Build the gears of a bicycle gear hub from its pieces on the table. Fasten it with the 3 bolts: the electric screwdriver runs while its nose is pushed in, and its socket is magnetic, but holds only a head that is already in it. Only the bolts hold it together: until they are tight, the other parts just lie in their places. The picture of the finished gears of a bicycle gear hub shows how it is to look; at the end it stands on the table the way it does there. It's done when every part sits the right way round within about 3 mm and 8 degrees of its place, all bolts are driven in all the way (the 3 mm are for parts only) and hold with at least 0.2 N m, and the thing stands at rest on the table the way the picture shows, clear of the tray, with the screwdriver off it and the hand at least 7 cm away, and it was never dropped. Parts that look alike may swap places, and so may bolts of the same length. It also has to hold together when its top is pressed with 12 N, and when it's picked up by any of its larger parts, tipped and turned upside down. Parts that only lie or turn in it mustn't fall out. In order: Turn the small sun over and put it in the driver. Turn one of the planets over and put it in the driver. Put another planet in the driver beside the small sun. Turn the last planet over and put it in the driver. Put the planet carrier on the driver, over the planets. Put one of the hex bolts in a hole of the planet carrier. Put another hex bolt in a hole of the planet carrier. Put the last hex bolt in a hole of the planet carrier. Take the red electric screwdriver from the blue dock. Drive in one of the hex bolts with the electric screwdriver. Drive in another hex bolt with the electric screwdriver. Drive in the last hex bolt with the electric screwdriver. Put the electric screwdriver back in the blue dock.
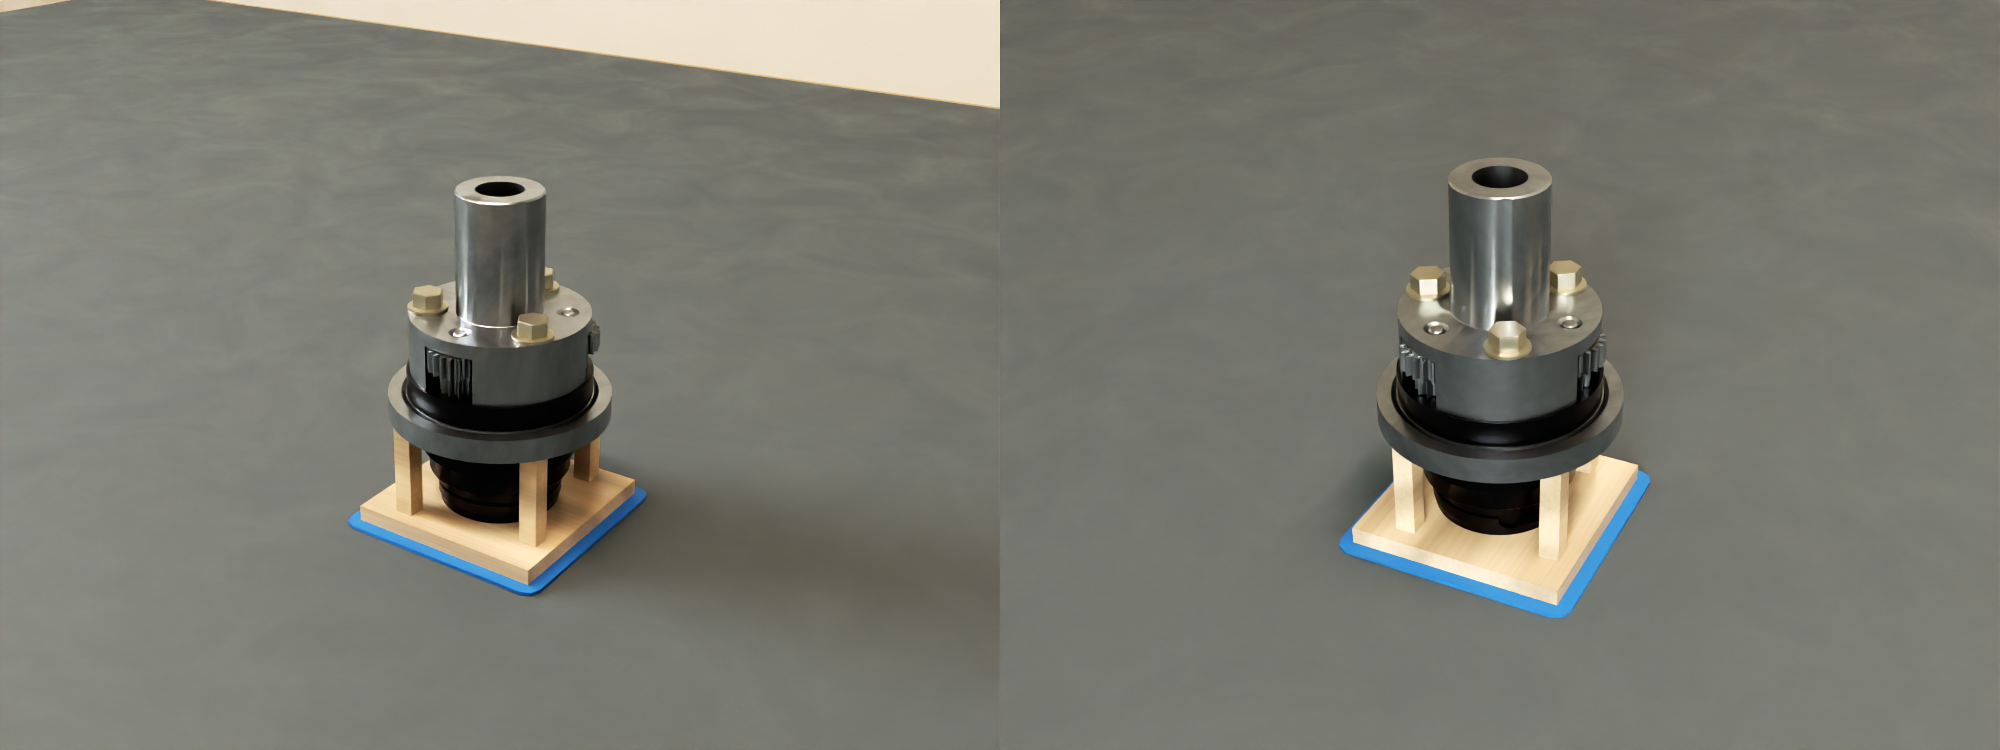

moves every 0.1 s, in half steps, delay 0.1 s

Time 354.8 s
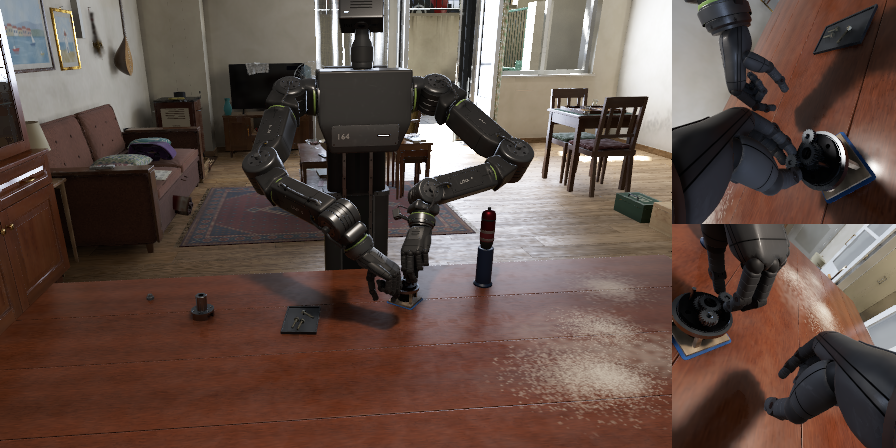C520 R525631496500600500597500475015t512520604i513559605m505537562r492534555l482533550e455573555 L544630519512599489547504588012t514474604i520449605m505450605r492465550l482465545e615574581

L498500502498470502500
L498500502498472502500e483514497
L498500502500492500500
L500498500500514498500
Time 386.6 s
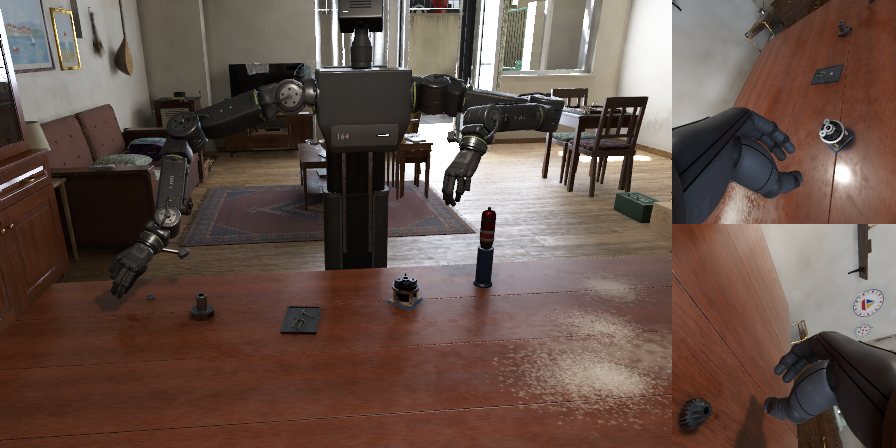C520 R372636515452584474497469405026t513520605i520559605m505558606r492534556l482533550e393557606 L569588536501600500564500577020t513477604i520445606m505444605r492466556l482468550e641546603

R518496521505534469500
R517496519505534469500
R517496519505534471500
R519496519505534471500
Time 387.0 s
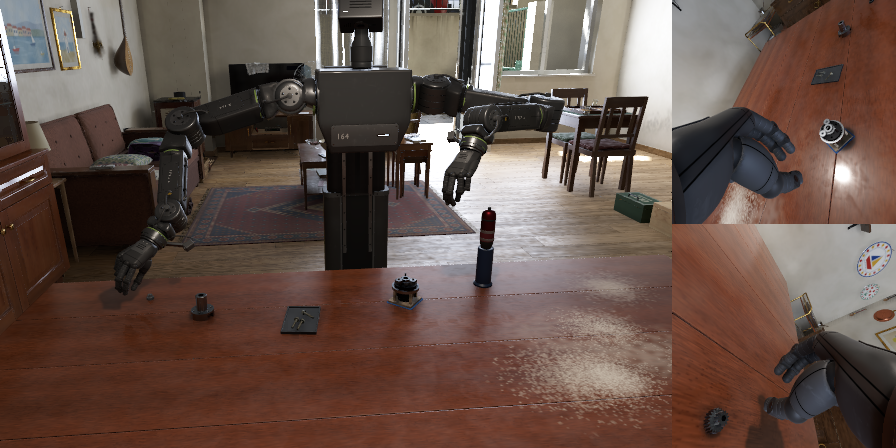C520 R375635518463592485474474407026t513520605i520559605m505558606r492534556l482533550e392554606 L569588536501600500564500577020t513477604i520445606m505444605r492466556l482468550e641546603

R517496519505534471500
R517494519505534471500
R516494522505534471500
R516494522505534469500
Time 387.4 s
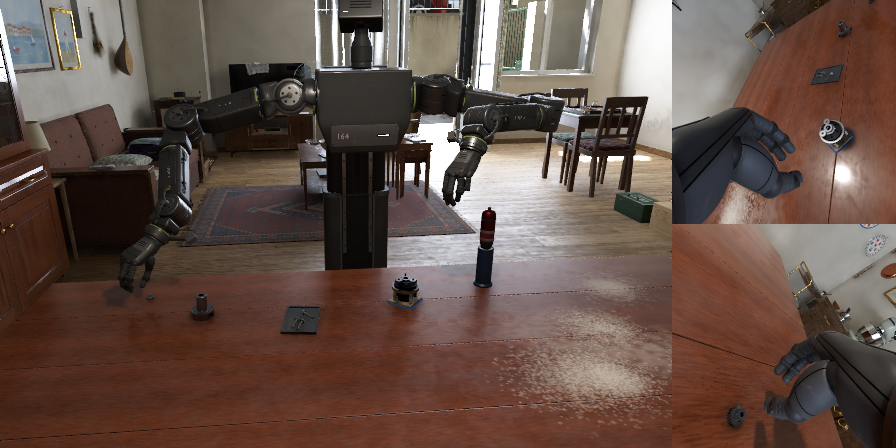C520 R378635522476597493453482413026t513520605i520559605m505558606r492534556l482533550e392552606 L569588536501600500564500577020t513477604i520445606m505444605r492466556l482468550e641546603

R514496524505534469500
R512498522503532471500
R512500520504528475500
R509504517503522481500
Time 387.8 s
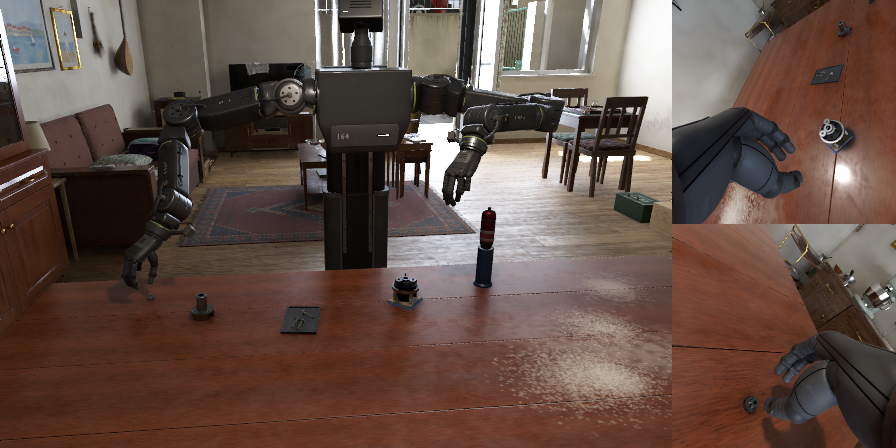C520 R381635525492600498436493424026t513520605i520559605m505558606r492534556l482533550e391549606 L569588536501600500564500577020t513477604i520445606m505444605r492466556l482468550e641546603

R508506511504516487500
R505504507503510491500
R505502503
hold
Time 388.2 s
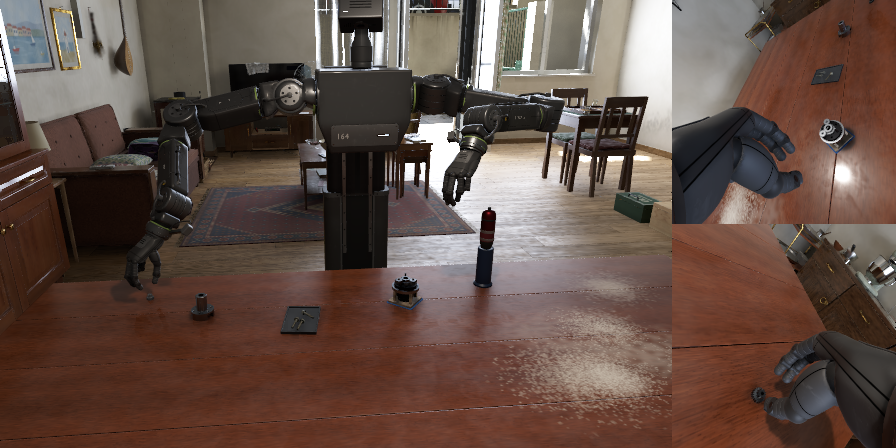C520 R382636527500600500429500430026t513520605i520559605m505558606r492534556l482533550e391549606 L569588536501600500564500577020t513477604i520445606m505444605r492466556l482468550e641546603

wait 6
Rt500497500i500503501m500498498
Rt500489501i498513502m499487490
Rt500478501i496521501m499480475
Rt500474499i495523498m500482467
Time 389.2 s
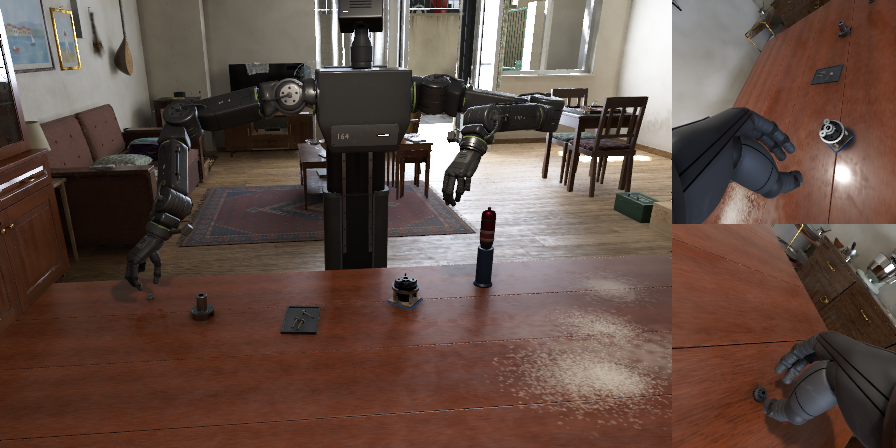C520 R382636527500600500429500430029t512517605i519564607m505554602r492534556l482533550e391549606 L569588536501600500564500577020t513477604i520445606m505444605r492466556l482468550e641546603

Rt500480497i495517496m501493471
Rm501498485
Rm500499494
Rm500499496
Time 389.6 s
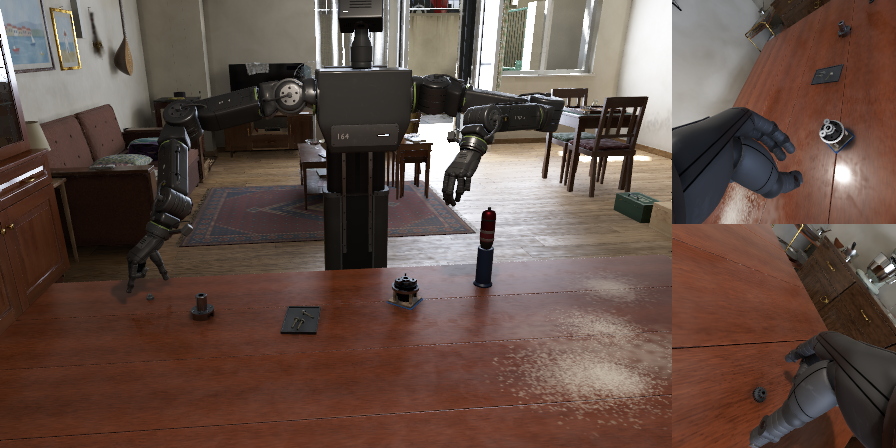C520 R382636527500600500429500430058t512491604i514586605m505537566r492534556l482533550e391549606 L569588536501600500564500577020t513477604i520445606m505444605r492466556l482468550e641546603

Rm500500497
hold
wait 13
Rt500506501i499498500
Rt500511501i499492500
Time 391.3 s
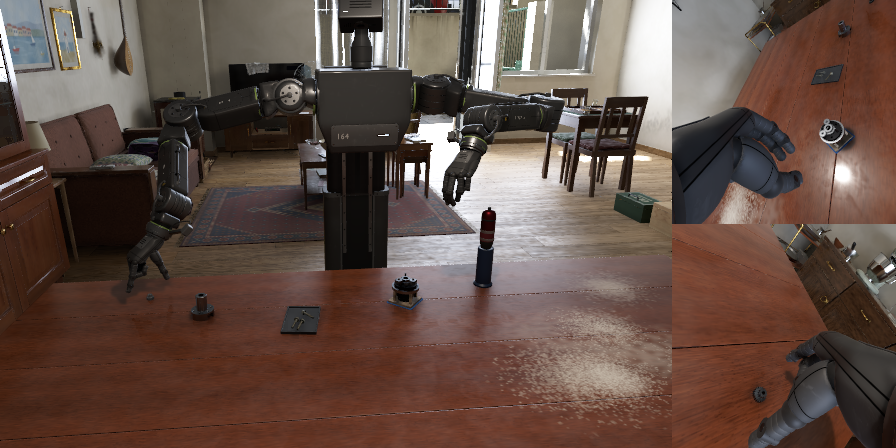C520 R382636527500600500429500430060t512489603i513587605m505536563r492534556l482533550e391549606 L569588536501600500564500577020t513477604i520445606m505444605r492466556l482468550e641546603

Rt500515501i500488500
Rt500513500
Rt500512500i500490500
Rt500513500i500488500
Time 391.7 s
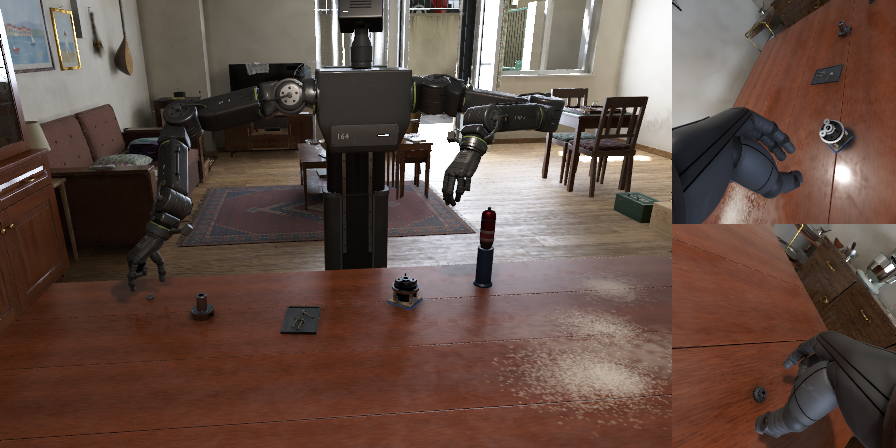C520 R382636527500600500429500430039t513504605i513574605m505536563r492534556l482533550e391549606 L569588536501600500564500577020t513477604i520445606m505444605r492466556l482468550e641546603

Rt500513500i500487500
Rt500510500i500488500
Rt500508500i500490500
Rt500502500i500495500
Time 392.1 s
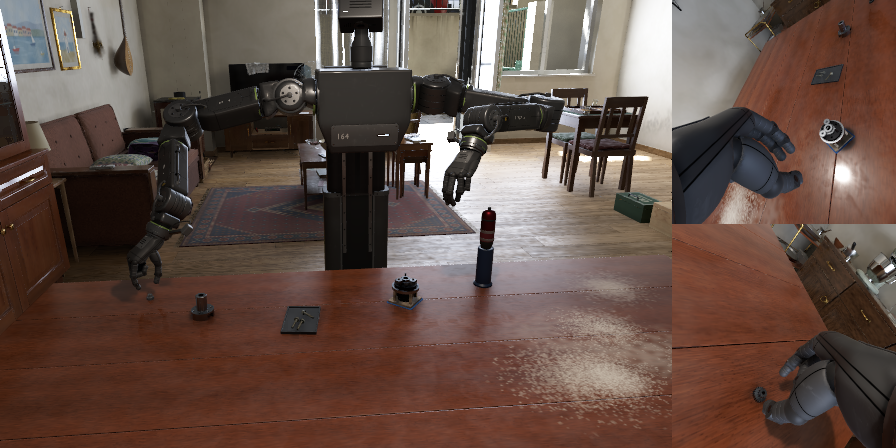C520 R382636527500600500429500430017t513519605i513560605m505536563r492534556l482533550e391549606 L569588536501600500564500577020t513477604i520445606m505444605r492466556l482468550e641546603

Rt500503500i500496500
Rt500502499i500497499
Rt501511497i502489497m500500498r500500498l500500499
Rt502520493i503480492m500500497l500500498
Rt502522492i504479491r500500497l501500498
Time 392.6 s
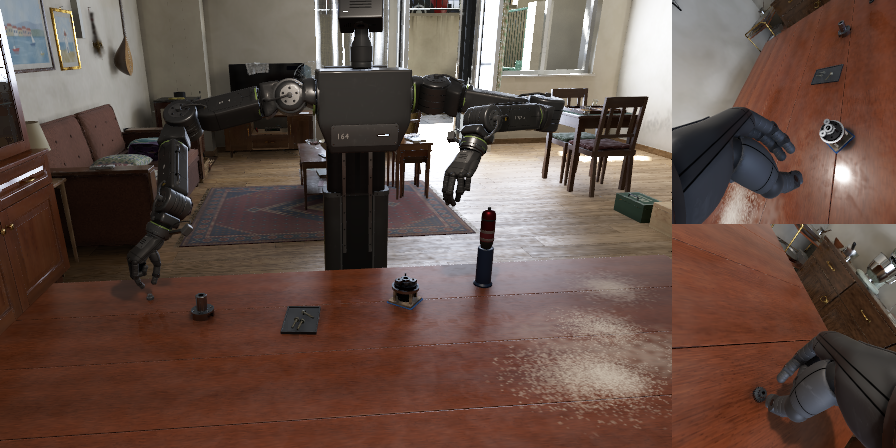C520 R382636527500600500429500430006t513525604i513551604m505536562r492534556l482533549e391549606 L569588536501600500564500577020t513477604i520445606m505444605r492466556l482468550e641546603

Rt501513495i502488495m500500497l501501498
Rt499491503i498511504m500500502r500500502l500500501
R502500500m500500502r500500502l500499502
hold
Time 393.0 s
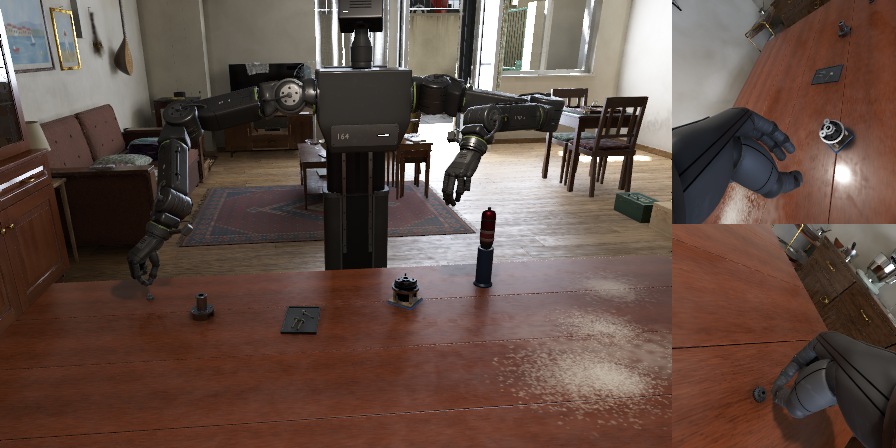C520 R382636527500600500429500430000t513534602i514543603m505536559r492534553l482534547e391549606 L569588536501600500564500577020t513477604i520445606m505444605r492466556l482468550e641546603

Rm500500501r500500501l500500501
R500502502i500502500m500500501l500500501
hold
R501504504
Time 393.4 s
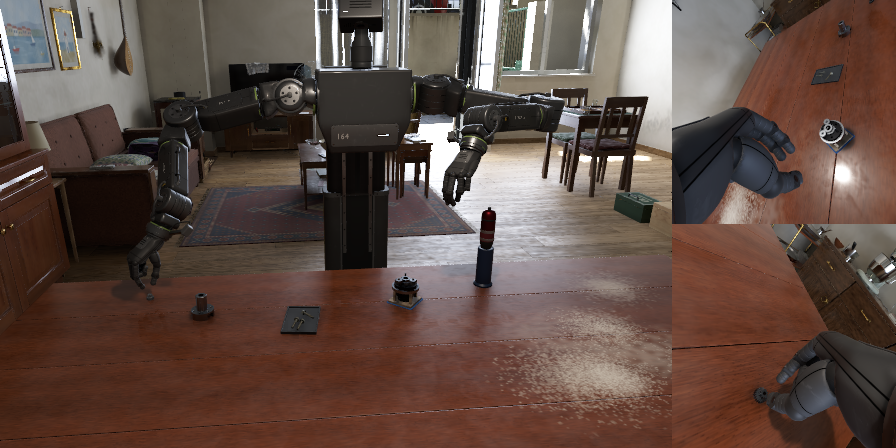C520 R383636526500600500429500430006t512526604i513552605m505536562r492534556l482533550e391550606 L569588536501600500564500577020t513477604i520445606m505444605r492466556l482468550e641546603

hold
R500502502
R502502502
R502502502498500500500
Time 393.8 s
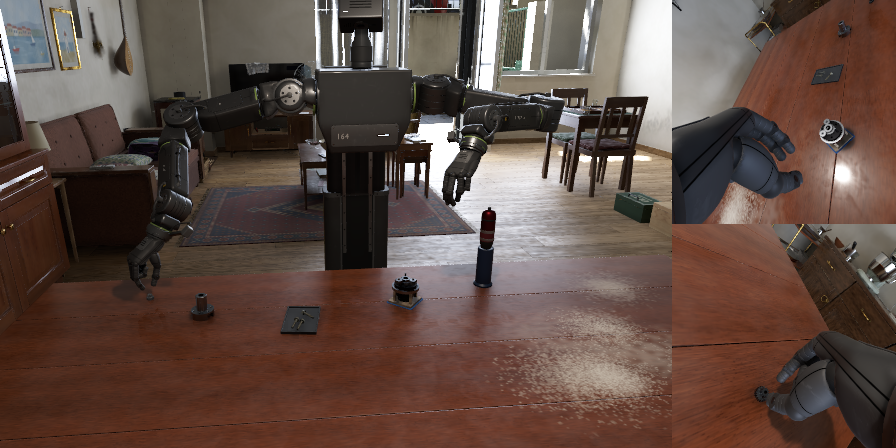C520 R382637527500600500429500430007t513525604i513553605m505537562r492534556l482533550e392551605 L569588536501600500564500577020t513477604i520445606m505444605r492466556l482468550e641546603

R502502502
R503502504
R502504502
hold
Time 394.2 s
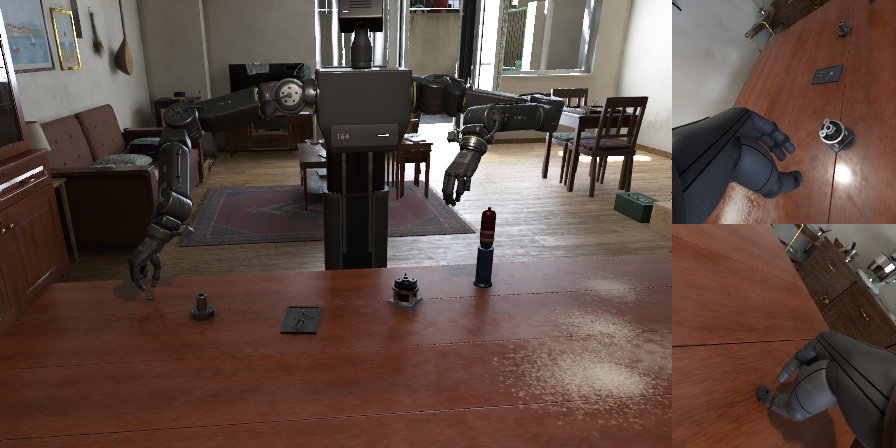C520 R383638527500600500429500430007t513525604i513553605m505537562r492534556l482533550e392551606 L569588536501600500564500577020t513477604i520445606m505444605r492466556l482468550e641546603

R500506500
R500508500
R502512502
R502516502
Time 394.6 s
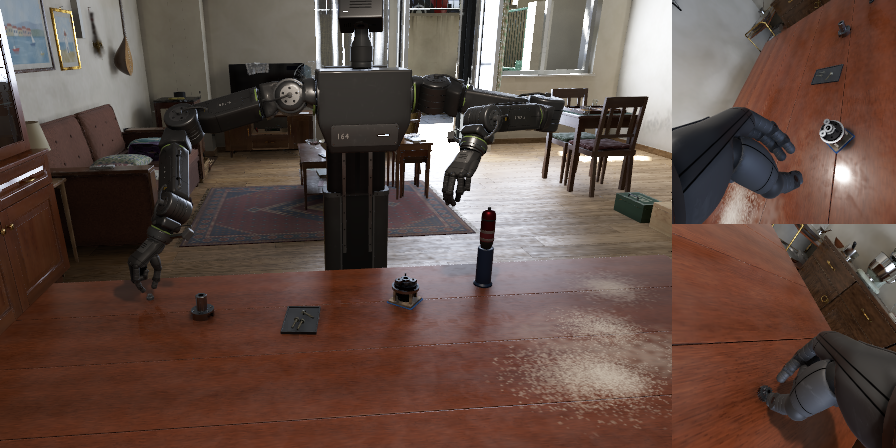C520 R383639526500600500429500430007t513525604i513553605m505537562r492534556l482533550e392552605 L569588536501600500564500577020t513477604i520445606m505444605r492466556l482468550e641546603

R500516502
R500516502
R501512504
R501508504
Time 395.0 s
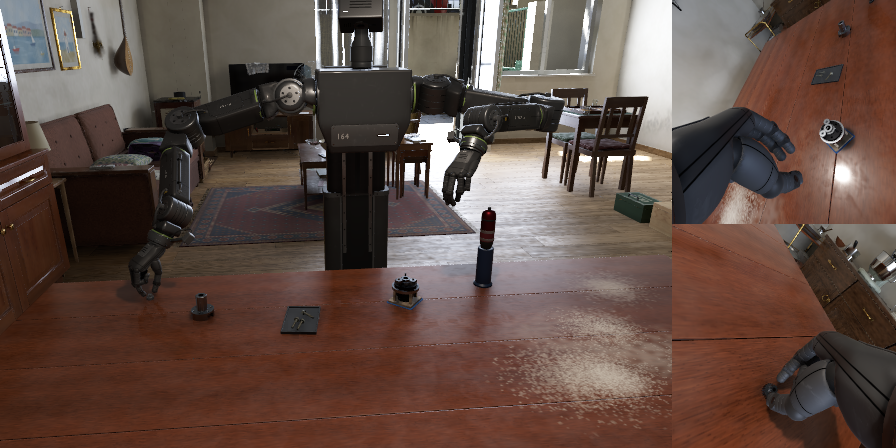C520 R383642526500600499429500430007t513525604i513553605m505537562r492534556l482533550e393554605 L569588536501600500564500577020t513477604i520445606m505444605r492466556l482468550e641546603

hold
hold
hold
hold
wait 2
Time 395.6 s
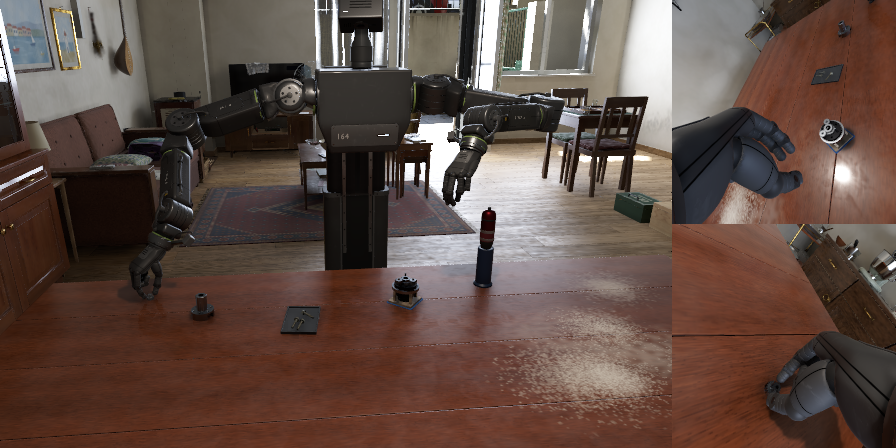C520 R383643527500600499429500430007t513525604i513553605m505537562r492534556l482533550e393555605 L569588536501600500564500577020t513477604i520445606m505444605r492466556l482468550e641546603

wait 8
R502500500500498502500
hold
hold
R500500502500498500500
hold
hold
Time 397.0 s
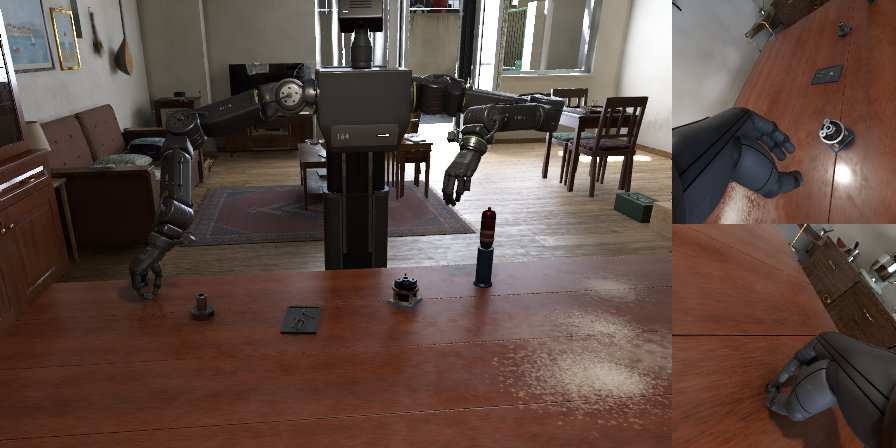C520 R383643526499600500429499429007t513525604i513553605m505537562r492534556l482533550e393555605 L569588536501600500564500577020t513477604i520445606m505444605r492466556l482468550e641546603

hold
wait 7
R502498502500502500500
R502498502500504500500
hold
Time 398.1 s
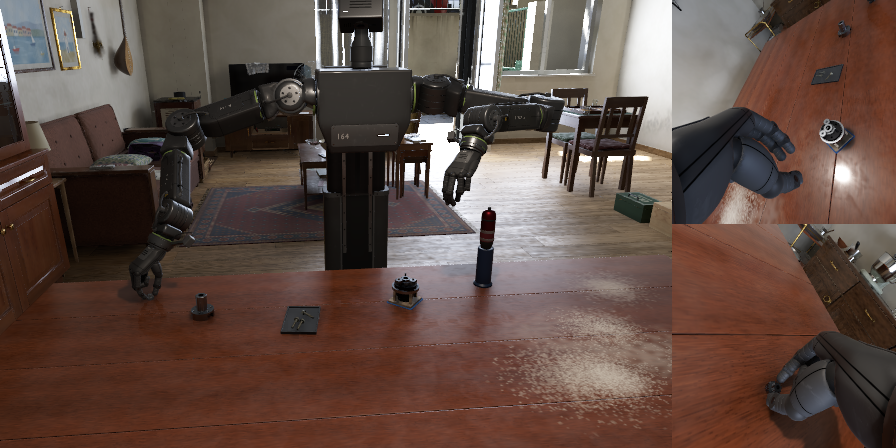C520 R383643526500600500429500429007t513525604i513553605m505537562r492534556l482533550e393555605 L569588536501600500564500577020t513477604i520445606m505444605r492466556l482468550e641546603

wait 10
Rt500501500i500499500
Rt500504500i500496500
hold
Rt500504500i500496500
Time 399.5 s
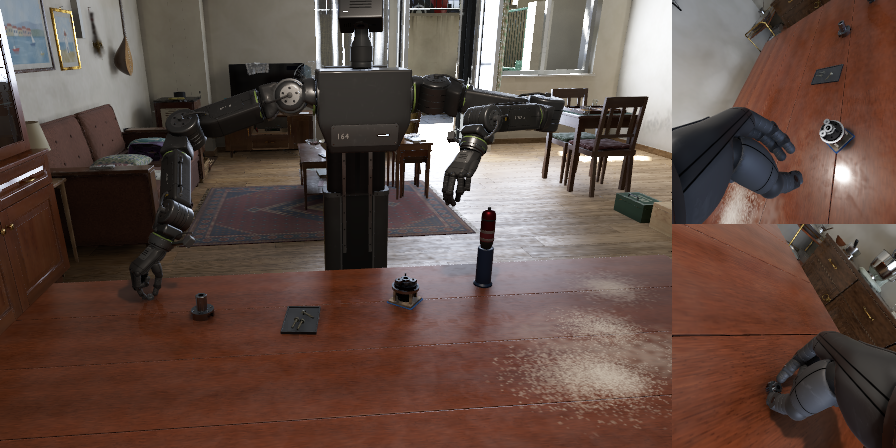C520 R383643526500600500429500430005t513526604i513552605m505537562r492534556l482533550e393556605 L569588536501600500564500577020t513477604i520445606m505444605r492466556l482468550e641546603

Rt500504500i500501500
Rt500502499i500498499
Rt501505498i501494498m500500498r500500498l500501498
Rm500500497l500500498
Rr500500497
Rm500500497l500500498
Rt500505499r500500498
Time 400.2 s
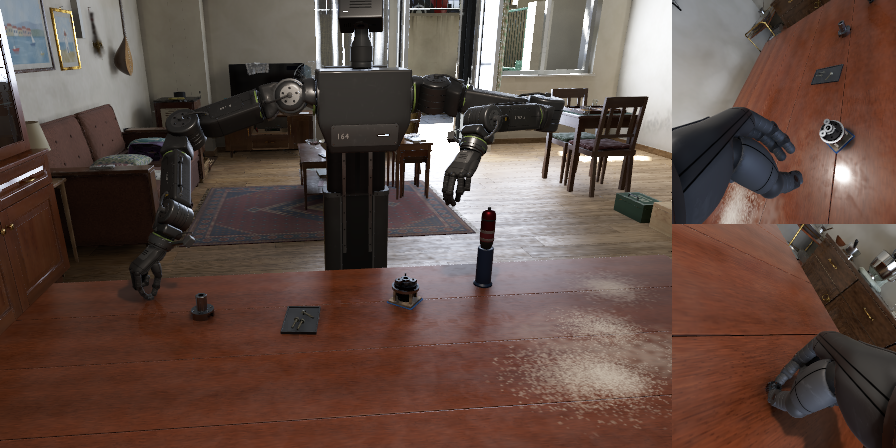C520 R383643526500600500429500430001t513529604i513549605m505537560r492534553l482533548e393555605 L569588536501600500564500577020t513477604i520445606m505444605r492466556l482468550e641546603

Rm500500497r500500498l501501498
Rr500500498
Rr500501498l500501499
Rm500500499
Rl500500499
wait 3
R500498502
R500494502
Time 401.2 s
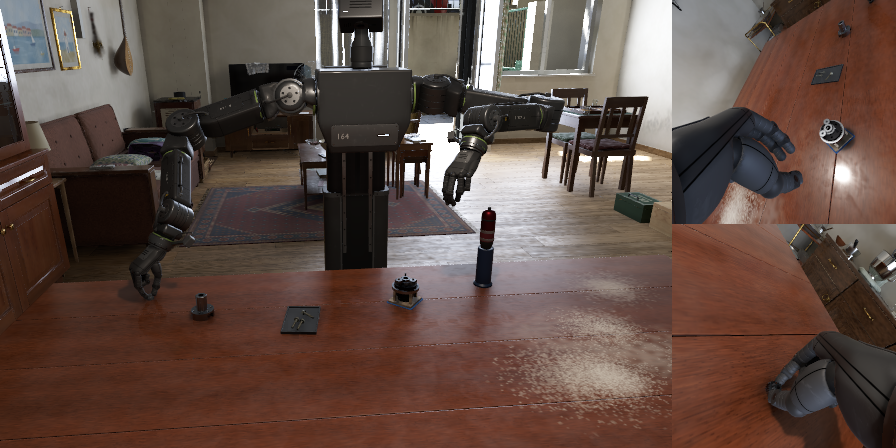C520 R383643526500600500429500430001t513529604i513549605m505537556r492535550l482534545e393555605 L569588536501600500564500577020t513477604i520445606m505444605r492466556l482468550e641546603

R500488502
R500480502
R500474502
R500466502
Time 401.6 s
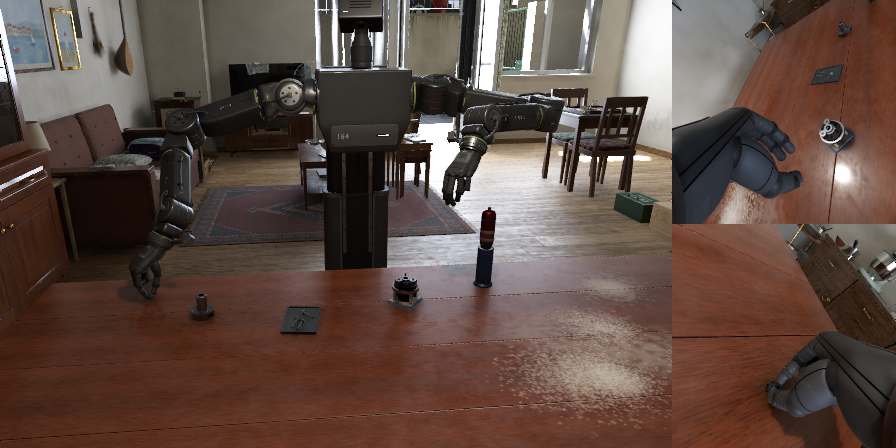C520 R383642526500600500429500430001t512529604i513549605m505537556r492535550l482534545e393554605 L569588536501600500564500577020t513477604i520445606m505444605r492466556l482468550e641546603

R500460502
R502458502
R502462502
R502468502
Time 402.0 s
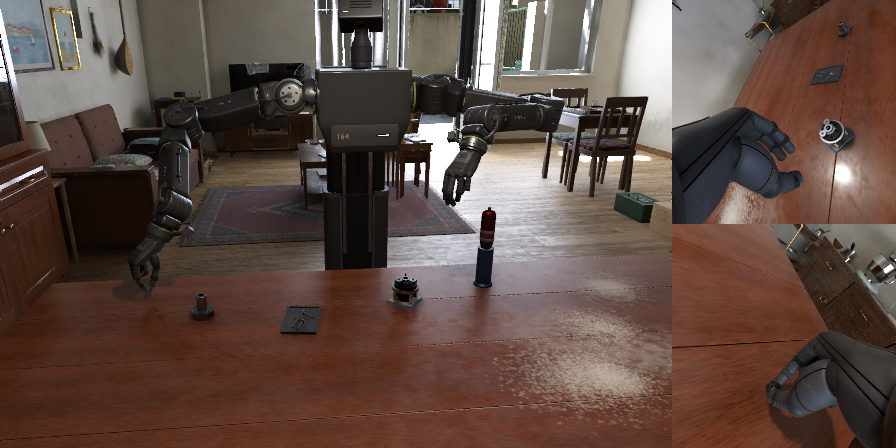C520 R383636526500600500429500430001t512529604i513549605m505537556r492535550l482534545e392550606 L569588536501600500564500577020t513477604i520445606m505444605r492466556l482468550e641546603

R502476500t501505499
hold
R500492502
hold
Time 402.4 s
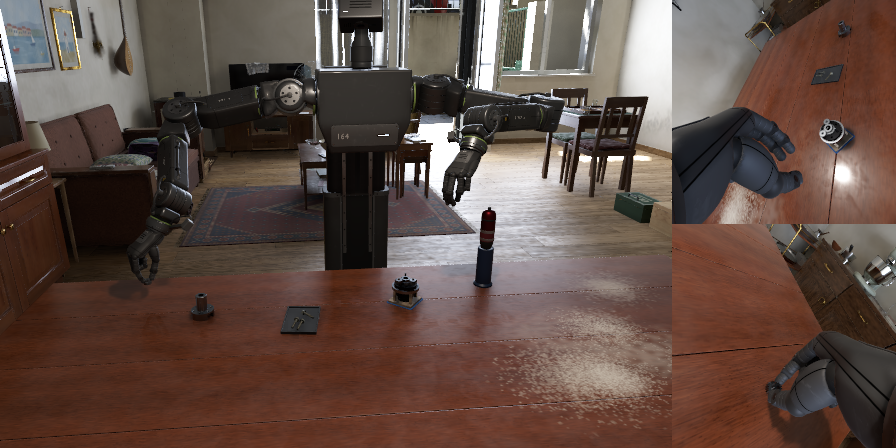C520 R383632526500600500429500430001t513529604i513549605m505537556r492535550l482534545e391547606 L569588536501600500564500577020t513477604i520445606m505444605r492466556l482468550e641546603

Rt501505498
hold
hold
hold
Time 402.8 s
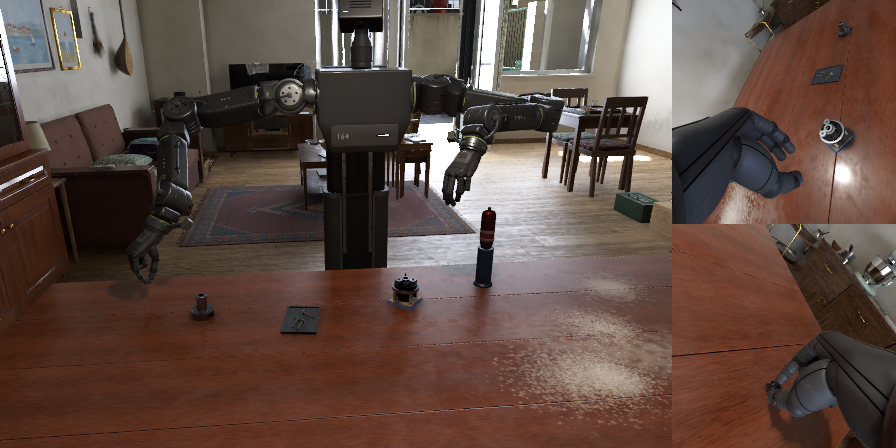C520 R383632526500600500429500430001t513529604i513549605m505537556r492535550l482534545e391547606 L569588536501600500564500577020t513477604i520445606m505444605r492466556l482468550e641546603

hold
B500495500
B500484499
B500469499
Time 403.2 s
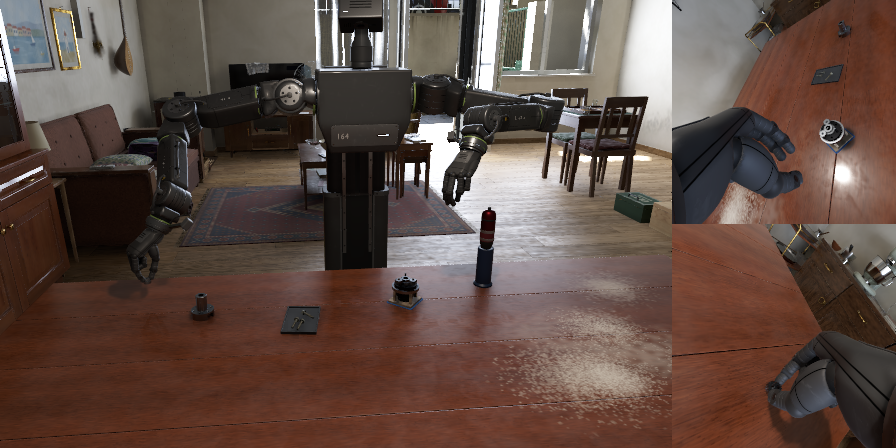C520 R382632526500600500429500430001t513529604i513549605m505537556r492535550l482534545e390547606 L569588536500600500564500577020t513477604i520445606m505444605r492466556l482468550e640546603

B500458499
L486496500 B500452499
B500454498
B499461499
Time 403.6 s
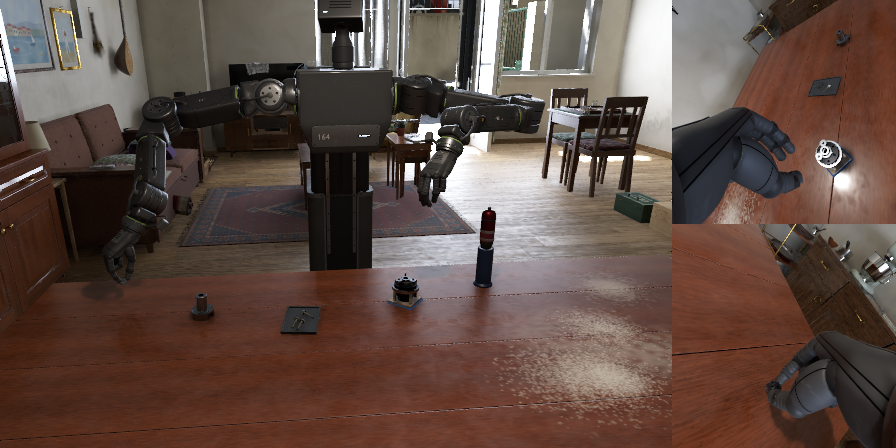C520 R365632525500600500428500430001t513529604i513549605m505537556r492535550l482534545e374547605 L551588535501600500564500577020t513477604i520445606m505444605r492466556l482468550e624546600

B499475499
B500490500
hold
hold
